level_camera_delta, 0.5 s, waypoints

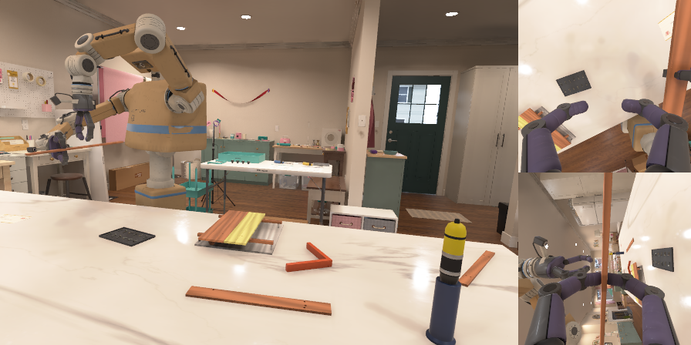R -669 118 1080, 71 0 -70, 9 99 9, 1, tips 0 -10 129, 0 7 130. L -564 79 1018, 0 100 0, -72 0 69, 45, tips 0 31 130, 0 -30 131. Base. Camera 378, 1 16 99, 100 -4 0

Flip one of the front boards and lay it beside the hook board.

R526500528575500426499t500512491i500479484 L504499495499500500499t500500500i500500500 B500499500
